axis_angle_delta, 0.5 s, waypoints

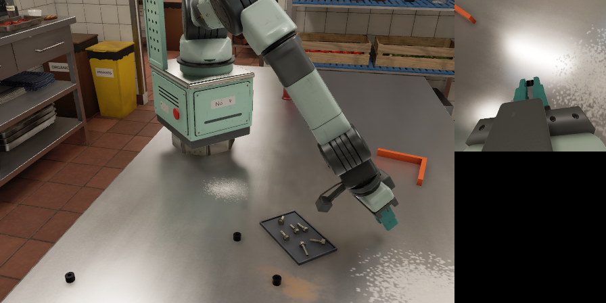R 100 -606 805, 56 -14 -82, -24 -97 0, 15. Camera -540 -1012 1318, 47 76 -46, 85 -53 0

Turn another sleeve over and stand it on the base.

position: 6.8 10.8 3.0; rotation: 0.19 0.97 0.14 33.9; gripper: 0.0
